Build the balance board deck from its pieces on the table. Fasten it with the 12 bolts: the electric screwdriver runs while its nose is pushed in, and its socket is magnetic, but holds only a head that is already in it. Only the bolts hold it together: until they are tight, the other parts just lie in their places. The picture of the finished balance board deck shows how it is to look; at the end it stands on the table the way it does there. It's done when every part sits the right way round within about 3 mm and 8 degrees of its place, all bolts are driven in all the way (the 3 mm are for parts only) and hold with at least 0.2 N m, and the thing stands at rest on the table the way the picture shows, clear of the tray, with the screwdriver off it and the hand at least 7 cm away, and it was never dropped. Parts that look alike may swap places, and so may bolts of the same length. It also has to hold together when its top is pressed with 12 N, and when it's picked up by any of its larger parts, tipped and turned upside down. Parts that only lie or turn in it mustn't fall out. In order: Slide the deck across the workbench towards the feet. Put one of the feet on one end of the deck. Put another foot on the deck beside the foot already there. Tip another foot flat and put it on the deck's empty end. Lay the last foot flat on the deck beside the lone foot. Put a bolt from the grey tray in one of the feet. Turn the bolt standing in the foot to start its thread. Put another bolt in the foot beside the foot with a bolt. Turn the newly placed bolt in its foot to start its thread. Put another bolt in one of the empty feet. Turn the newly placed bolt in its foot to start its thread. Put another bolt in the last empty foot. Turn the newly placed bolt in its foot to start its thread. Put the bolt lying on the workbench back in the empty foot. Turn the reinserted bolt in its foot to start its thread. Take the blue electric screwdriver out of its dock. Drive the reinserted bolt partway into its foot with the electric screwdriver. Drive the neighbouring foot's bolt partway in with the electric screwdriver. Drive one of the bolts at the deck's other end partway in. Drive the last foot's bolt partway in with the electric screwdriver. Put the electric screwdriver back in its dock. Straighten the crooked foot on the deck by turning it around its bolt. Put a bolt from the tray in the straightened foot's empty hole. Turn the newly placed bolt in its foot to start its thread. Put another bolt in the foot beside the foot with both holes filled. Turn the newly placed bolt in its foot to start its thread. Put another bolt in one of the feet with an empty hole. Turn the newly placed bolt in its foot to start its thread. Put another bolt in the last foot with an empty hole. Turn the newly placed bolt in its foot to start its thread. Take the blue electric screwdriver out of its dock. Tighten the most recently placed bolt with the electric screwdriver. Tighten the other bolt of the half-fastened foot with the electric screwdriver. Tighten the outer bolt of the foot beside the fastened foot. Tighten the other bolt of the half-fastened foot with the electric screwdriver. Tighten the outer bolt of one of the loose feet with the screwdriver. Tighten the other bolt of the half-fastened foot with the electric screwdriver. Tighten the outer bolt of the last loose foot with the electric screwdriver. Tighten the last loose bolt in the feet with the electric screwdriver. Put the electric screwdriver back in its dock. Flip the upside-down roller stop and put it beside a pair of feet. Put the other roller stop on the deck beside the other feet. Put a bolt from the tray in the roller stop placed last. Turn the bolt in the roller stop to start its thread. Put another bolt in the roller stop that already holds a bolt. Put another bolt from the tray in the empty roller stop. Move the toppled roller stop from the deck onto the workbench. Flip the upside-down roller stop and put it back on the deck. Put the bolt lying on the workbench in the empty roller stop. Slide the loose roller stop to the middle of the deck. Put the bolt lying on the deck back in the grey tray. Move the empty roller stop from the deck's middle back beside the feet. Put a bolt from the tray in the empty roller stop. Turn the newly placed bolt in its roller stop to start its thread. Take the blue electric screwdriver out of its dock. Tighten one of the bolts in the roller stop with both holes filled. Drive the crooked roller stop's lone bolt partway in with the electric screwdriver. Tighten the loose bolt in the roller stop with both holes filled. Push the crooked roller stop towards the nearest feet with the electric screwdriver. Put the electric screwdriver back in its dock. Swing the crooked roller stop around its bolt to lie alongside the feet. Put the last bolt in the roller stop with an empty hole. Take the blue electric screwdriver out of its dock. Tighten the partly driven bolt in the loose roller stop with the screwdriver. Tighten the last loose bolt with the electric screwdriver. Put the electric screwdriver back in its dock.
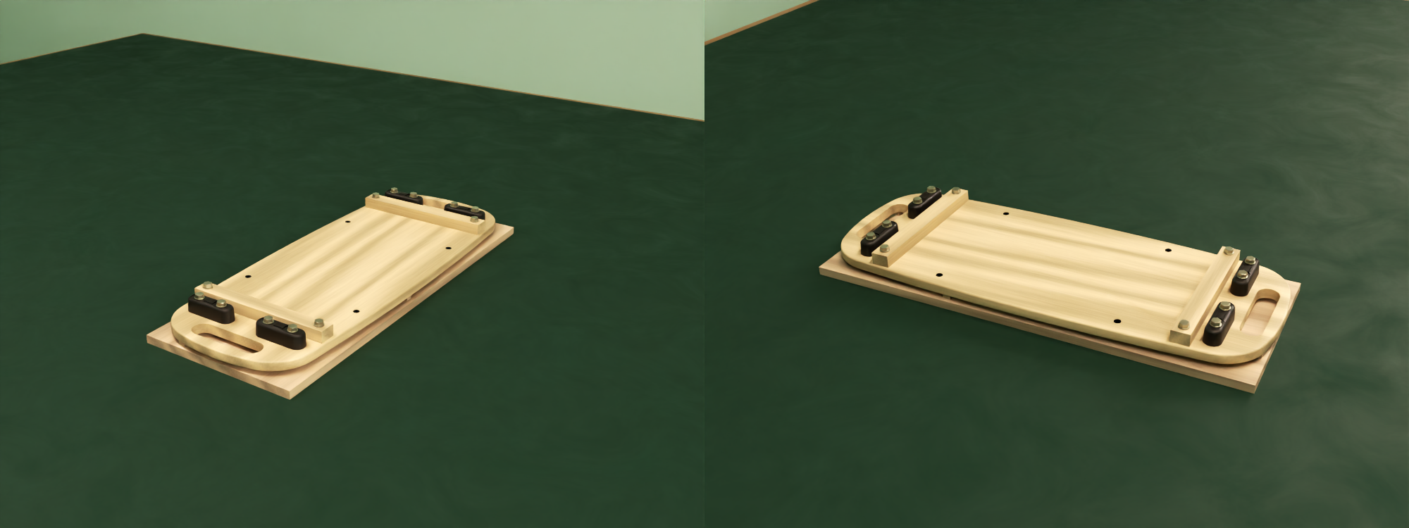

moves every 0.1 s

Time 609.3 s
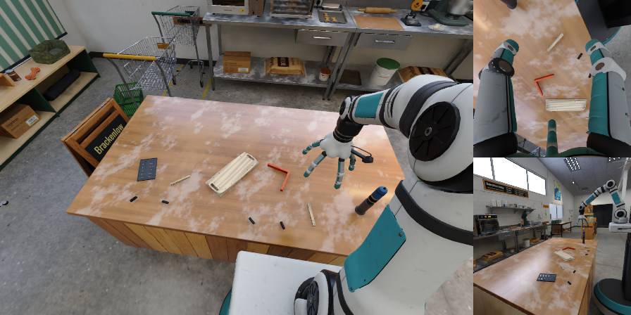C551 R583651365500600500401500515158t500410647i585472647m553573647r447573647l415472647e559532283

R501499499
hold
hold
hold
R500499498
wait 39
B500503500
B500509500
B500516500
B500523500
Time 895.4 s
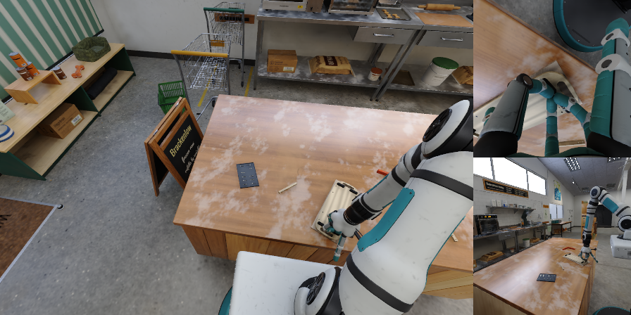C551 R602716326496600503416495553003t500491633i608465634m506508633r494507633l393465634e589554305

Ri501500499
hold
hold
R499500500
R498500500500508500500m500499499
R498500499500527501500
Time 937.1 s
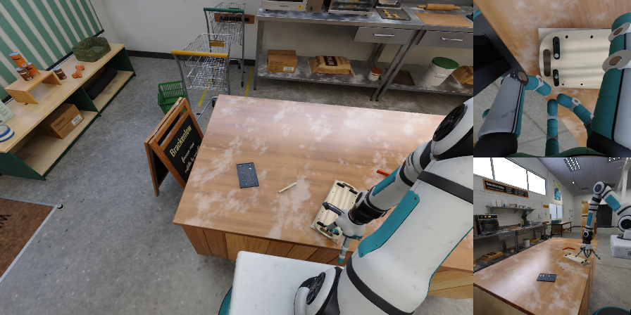C551 R602708323500600500600500500016t500484632i612464629m509513633r491514633l388464630e585547299

R462499530500497500500
R459498533500496500500
R459498532500496500500
R460499532501497500500
R460501532501497501500
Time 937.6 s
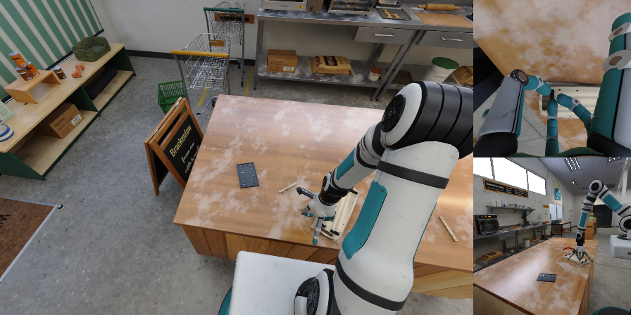C551 R583707339501600500600499505016t500484632i612464629m509513633r491514633l388464630e570548308

R460501531501497501500
R461501531500497501500
R461501532500496501500
R462501532501496501500
R462501532501497501500
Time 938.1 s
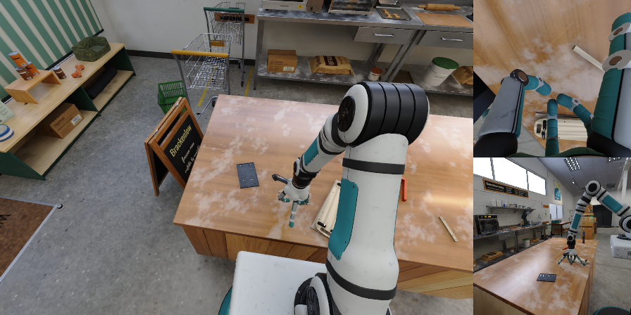C551 R559708358501600500599499512016t500484632i612464629m509513633r491514633l388464630e557552316

R462500532500497501500
R462500531500497501500
R462500531501497500500
R461500531501497500500
R460499532501496501500
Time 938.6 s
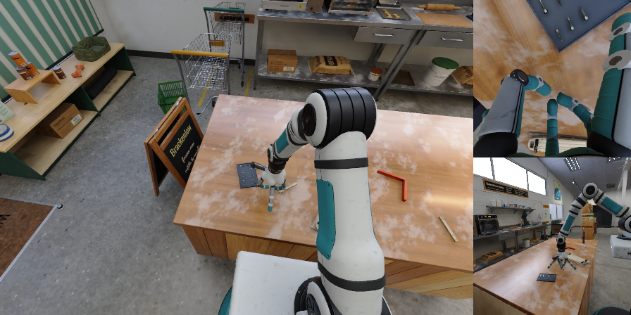C551 R538709376501600500598499518016t500484632i612464629m509513633r491514633l388464630e544559322

R459499532500496501500
R460500531500497501500
R461500530501497501500
R465502528501497500500
R469506526
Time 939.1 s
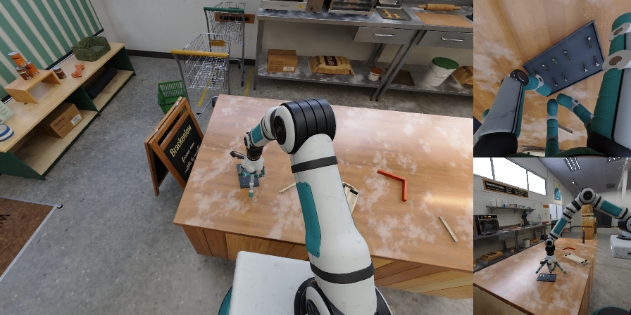C551 R517710392501600500597499524016t500484632i612464629m509513633r491514633l388464630e533568327

R474509522500499501500
R479511517
R486509511
R492505506
R497501502
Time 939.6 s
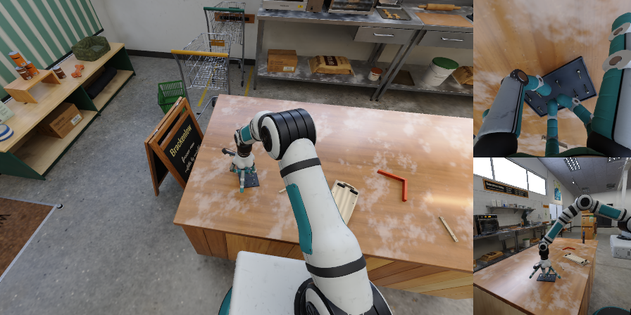C551 R508715399500600499597500524016t500484632i612464629m509513633r491514633l388464630e528578331

R499500500
hold
R501499499
hold
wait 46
R500500500500501501500
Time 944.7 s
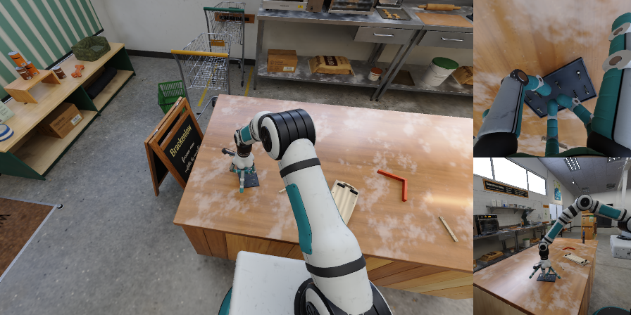C551 R508715400500600500597500524016t500484632i612464629m509513633r491514633l388464630e528579331

R500506503500504505500
R500512506499507509500
R501512505499506507500
R501510502499503504500
R500508500500501502500
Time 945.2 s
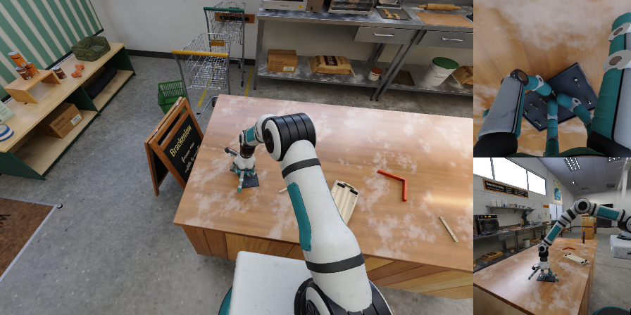C551 R507721402490599498598510516016t500484632i612464629m509513633r491514633l388464630e531584334

R500507499
hold
R501501499
Rm501501500r499500500
hold
Rt500499501
Rt500500501m500500501r500500501l499500499
Rt500504501m498497501r502497501
hold
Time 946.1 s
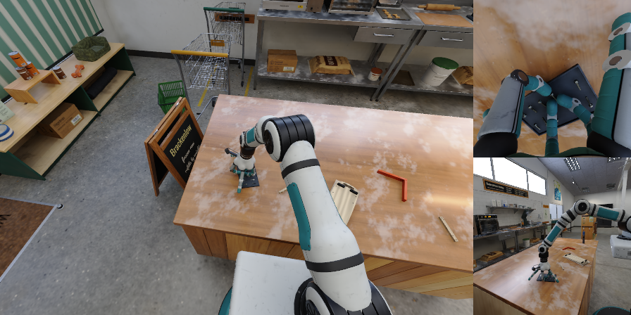C551 R507722402490599499598511516016t500484632i612464629m509513632r491513632l389464631e531585335

Rt500504500m497496500r503497500
Rt500501499m500499500r501500500
R500497498t500503498i496501503m499498499r502498499l500500499
R501493499i494502505l502501502
R501491499i494502505m498499499l503501503
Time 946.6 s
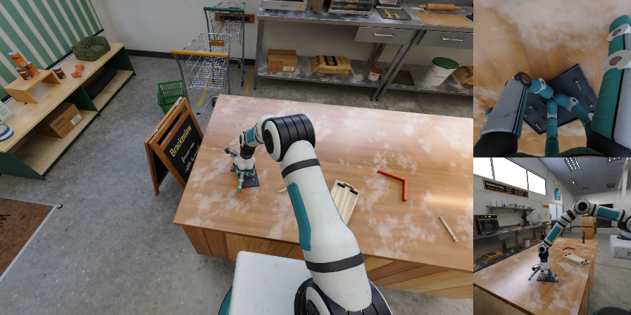C551 R507721402490599499598510516006t500490631i609465632m507509632r493509632l392465633e531585334

R501490499i495502504l503501502
R501493498i495502504m498499499l503501502
Ri495502504
R501499499i495501504l505501503
Ri495501504l505502504
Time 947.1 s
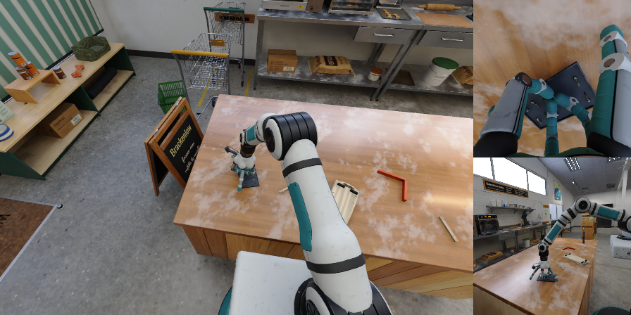C551 R507719402490599499598510516005t500490631i602467638m507508632r493509632l396466637e531583334

Ri495501503l505502504
Ri497501502r502499499l504501503
R502495499l501500500
R504486498i501500499l499499499
R510477497i502500499r502500499
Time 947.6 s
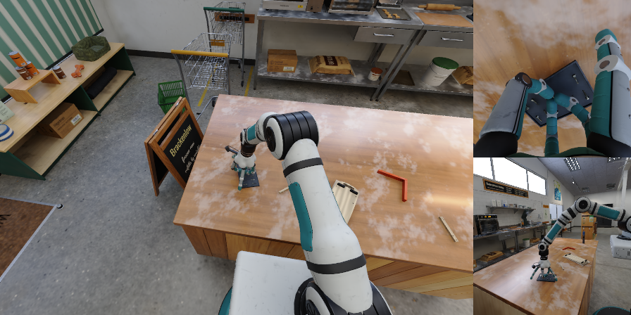C551 R508716402490599499598510516005t500490631i598468641m507508632r493509632l401468640e532581333

R518471495500501500500t500500501i502499498
R527472492500503501500i503499498m498500499l499500499
R537480490501507502500l499500499
R545490490501511503500i502499499l498500499
R548496489501514504500i502499499
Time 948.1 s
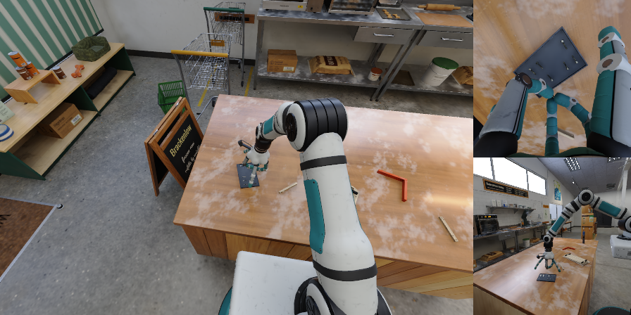C551 R524705398487599501599513506005t500490632i601467638m507509632r493509632l399467638e541568328

R549499488501514504500l499500499
R550499487501514504500
R551499487501515505500l499500499
R551500487501515505500i501500499
R551500486501514505500
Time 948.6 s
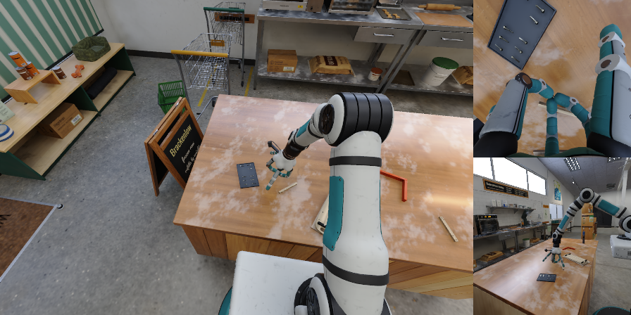C551 R550705392479597508595522479005t500490632i603466638m507509632r493509632l397467637e558563325

R551500485502513506500
R551499484504512508500t500501499
R551500485506510511500
R552500485507509512500m498500500
R552501486507508513500
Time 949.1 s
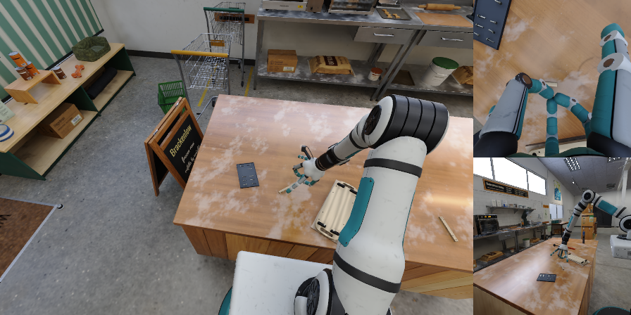C551 R578705385465591521584540463005t500490631i604466637m507509632r493509632l397467637e578563320

R552500487508508514500
R551500489508507515500
R551499489508507515500m499499499r501499499
R550499488507507515500
R549499487506506515500
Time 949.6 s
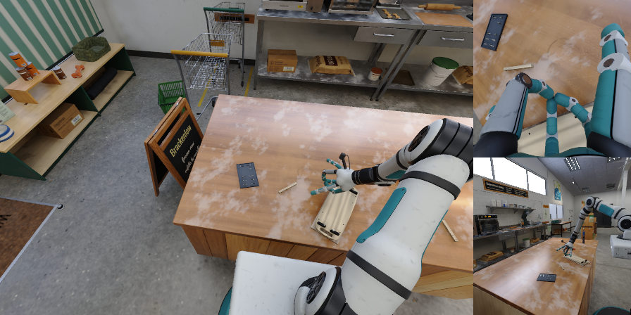C551 R605705380446575539563566460005t500491631i604466637m507509632r493509632l397467637e601573313

R546500487505505512500
R541501489504503508500
R533501491502502504500
R524501494
R516500496500500500500
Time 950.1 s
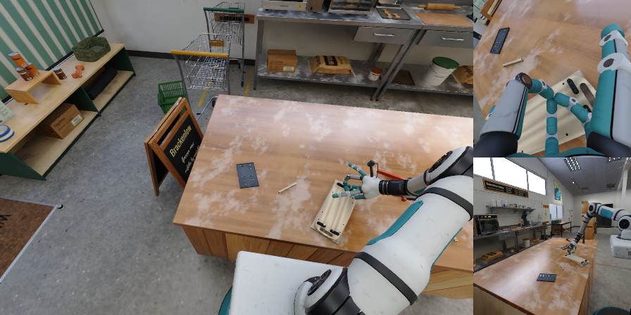C551 R624705375439565546552576461005t500491631i604466637m507508632r493509632l397467637e614584306

R509500497
hold
R500499499
hold
hold
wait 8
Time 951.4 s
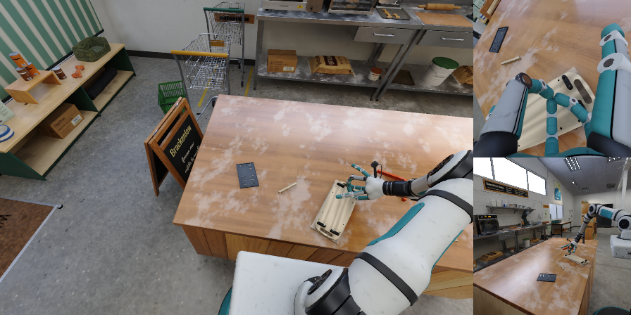C551 R627706374439565546552576461005t500491631i604466637m507508632r493509632l397467637e615585306

R499500501m499500500
R498502510
R497504519501500500500
R498507519
R499508513
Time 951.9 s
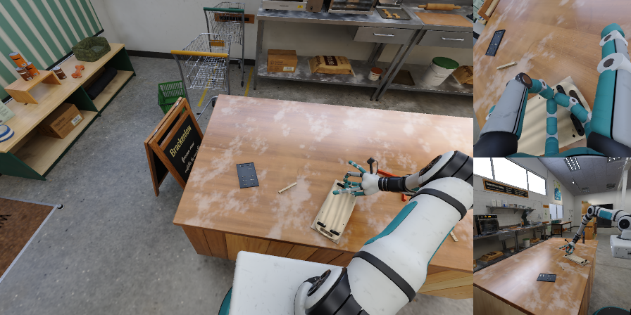C551 R627708381439564546552577462005t500491631i604466637m507508632r493509632l397467637e615590309

R499510506
R499510501
R499507500
hold
hold
hold
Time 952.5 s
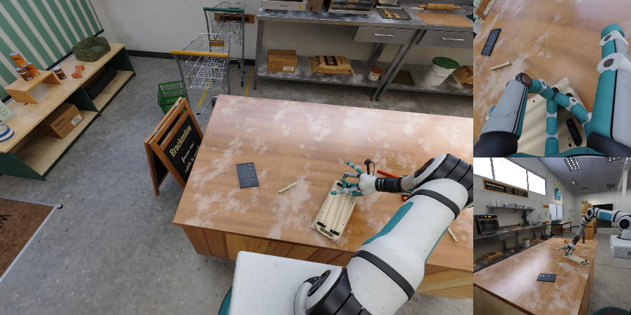C551 R627712383439564546552577462005t500491631i604466637m507508632r493509632l397467637e615594310

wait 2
R500500499
R500501499
R499502499
R499502499
R499502499
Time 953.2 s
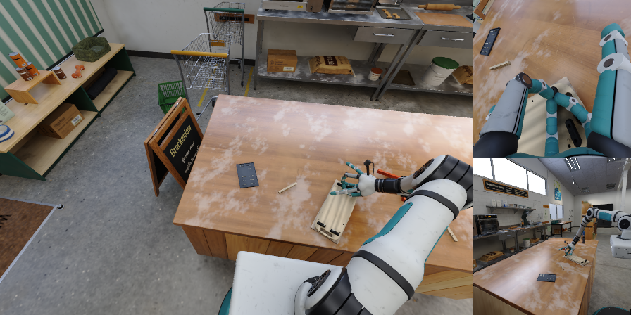C551 R627713382439564546552577462005t500491631i604466637m507508632r493509632l397467637e615595310

hold
hold
hold
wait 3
Rl500499500
Rt500499501i503499498r501500500l497499498
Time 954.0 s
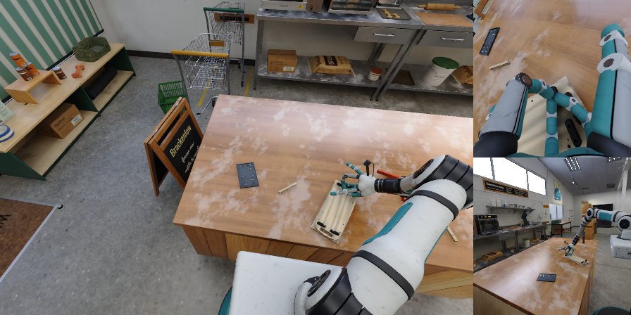C551 R627714382439564546552577462005t500491631i604466637m507508632r493509632l396466637e615595310

Rt500497501i507498495m500502500r500501500l493497495
Rt500496501i508497493m501502500r499502500l491497493
Rt500497501
Rm501502501r499502501
Rr499503501
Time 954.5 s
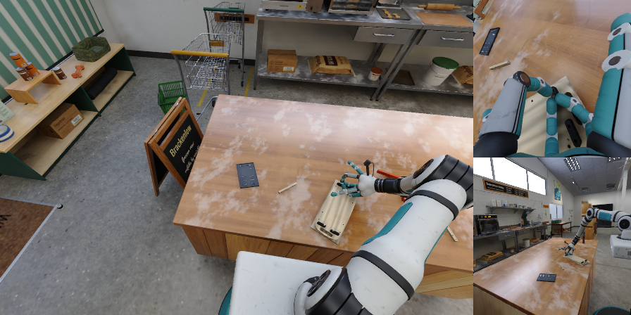C551 R627714382439564546552577462009t500487633i612463630m508511632r492509632l389464631e615595310

Ri501500499
hold
R500500499
Rr500503502
Rm500500499
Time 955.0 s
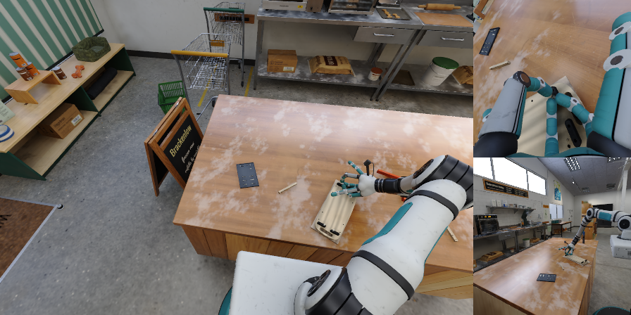C551 R627714382439564546552577462010t500487633i612463629m508511633r492510632l389464631e615595311

R500500498
R501500498r500503502
Rm500500501
Rm500500501
R500500499t500498500m501502501r499506502
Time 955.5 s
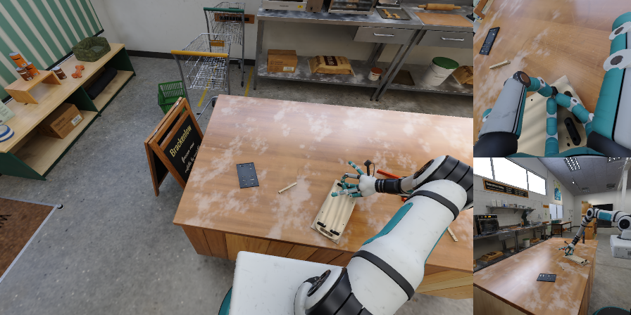C551 R627714382439564546552576461010t500487633i612463629m508511633r492509632l389464631e616595310

R500499499
Rr499507502
R500499499m501502500r498506503
Rt500498500m502503500r497508503
R500499498
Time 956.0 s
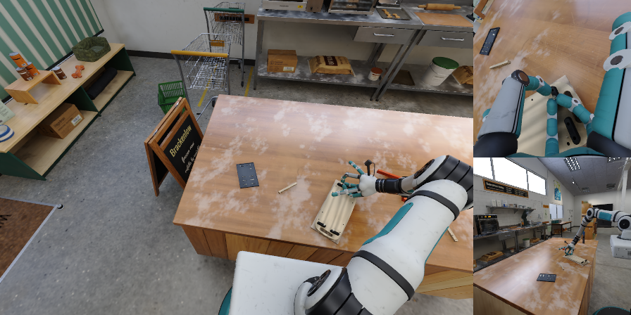C551 R628713382439564546552576461015t500484633i612463629m509513632r491512632l389464631e616595310

R500498498m502503501r497508503
R499498499t500498500m503504501r497508502
R499497500t500498500m502502500r497508502
R499496500t500497500r496507501
R499495499r497505501
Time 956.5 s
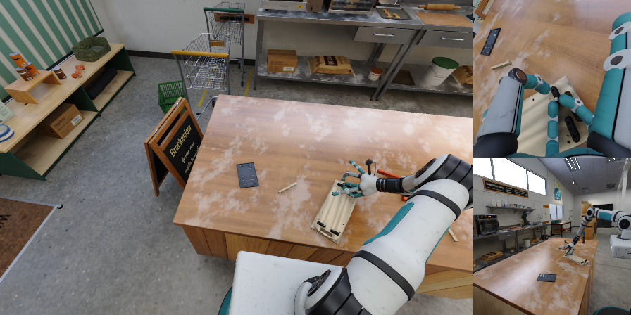C551 R628712382439565546552576461025t500481633i612463629m512516633r488519634l389464631e615594310

R499494499
R499491499r500499500
R499487500r501496499
R499485500r502495499
R499490500
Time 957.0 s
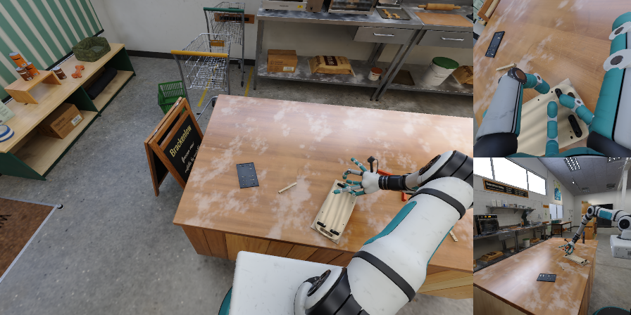C551 R628707382439564546552577462025t500480633i612463629m512516632r488518633l389464631e614590309

Rr501498499
hold
hold
hold
R499499499500499499500t500501500m499499500r501499500
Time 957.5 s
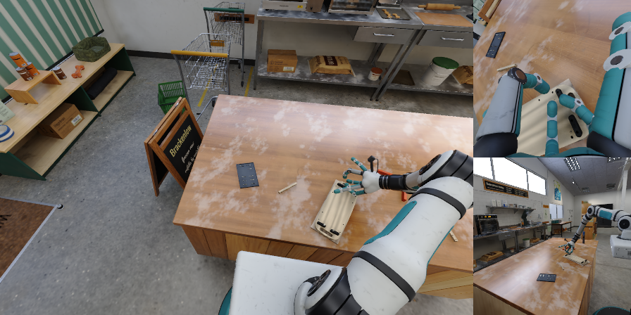C551 R628706382439564546552577462024t500480633i612463629m512516632r488516633l389464631e614589309

R498497500504490489500t500501499r501499499
R497495501508479476500t500507495i497501503m496495496r504494496l501500500
R497494501509473470500t500514490i495501504m492489491r508489491l503501503
R497494501508471470500t500518486i494502505m490486487r510486487l505502505
R498495502506469472500t500512491i494502505m492489491r507490491l506502505
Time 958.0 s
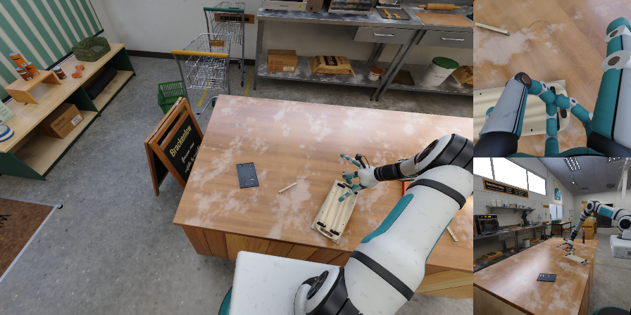C551 R627705382453581535586551496001t500493624i608464633m506507626r494507626l393465634e607580311

R498495502505467474500t500490509i504499496m503506507r496507507l496499496
R498495502504465476500t500490509i505498496l492497493
R497496502503464477500i506498495
R497497501503463480500l493498493
R498497501503461482500l496499497
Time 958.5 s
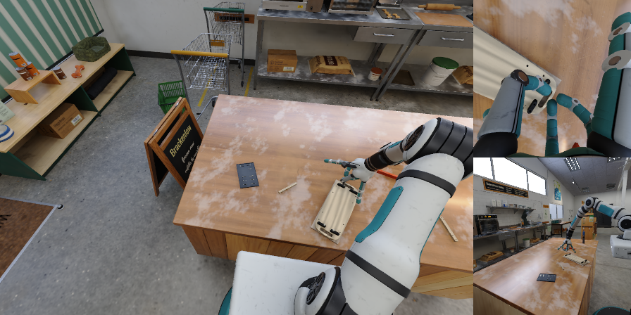C551 R627704383475595519581510558016t500484633i612463629m509512633r490513632l389464631e598572315

R498498501503459485500m501501500
R498498501502458487500
R498499500502458489500
R498499501503457490500
R498500500503456492500
